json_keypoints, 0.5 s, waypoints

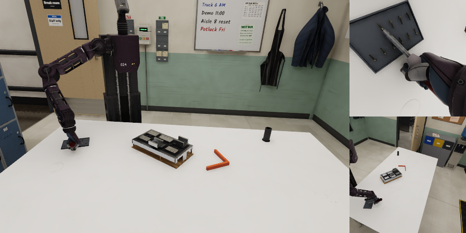R 329 -420 11, 21 -57 -79, 6 82 -58, 0, tips 31 54 86, 16 28 62, 5 27 62, -7 23 60, -18 22 59. Base. Camera 1461 -366 671, -81 43 -41, 46 89 2
{"arm": {"points": [303.9, -351.3, 105.5, 328.8, -428.5, 16.4, 330.1, -412.2, 4.9], "thumb": [30.7, 54.2, 85.9], "index": [16.2, 28.1, 62.4], "middle": [4.9, 26.7, 62.3], "ring": [-7.4, 22.7, 59.7], "little": [-17.5, 22.5, 59.2]}, "base": [0.0, 0.0, 0.000]}

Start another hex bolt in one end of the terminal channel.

{"arm": {"points": [296.4, -354.6, 104.1, 319.4, -432.4, 15.1, 321.2, -416.2, 3.6], "thumb": [28.3, 63.6, 79.7], "index": [17.4, 38.1, 43.5], "middle": [3.9, 36.7, 45.3], "ring": [-8.1, 33.9, 41.1], "little": [-19.3, 34.4, 38.9]}}
